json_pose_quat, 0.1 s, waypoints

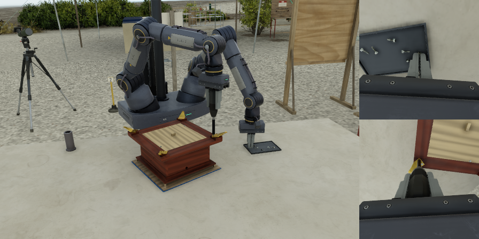R 571 -47 285, 0 0 -100, -95 -31 0, 31. L 502 210 15, -2 1 -100, -51 -86 0, 2. Base. Camera 1470 -656 659, -83 42 -37, 47 88 -3
{"right": {"position": [0.571, -0.047, 0.285], "rotation": [0.002, -0.809, 0.588, 0.000], "gripper": 0.031}, "left": {"position": [0.502, 0.210, 0.015], "rotation": [0.001, -0.964, 0.265, 0.011], "gripper": 0.002}, "base": [0.000, 0.000, 0.000]}

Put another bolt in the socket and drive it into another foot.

{"right": {"position": [0.570, -0.047, 0.287], "rotation": [0.002, -0.809, 0.588, -0.002], "gripper": 0.021}, "left": {"position": [0.502, 0.210, 0.014], "rotation": [-0.003, -0.964, 0.267, 0.010], "gripper": 0.000}}
